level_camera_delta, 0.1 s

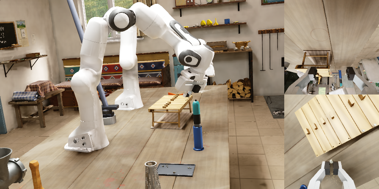R 202 401 1705, -42 88 23, 75 19 63, 6. L 335 415 2103, -15 91 -39, 94 0 -35, 60. Camera 579, -2 22 98, 100 9 0

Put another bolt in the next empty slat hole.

R509511532513471500494 L500500500500500500500
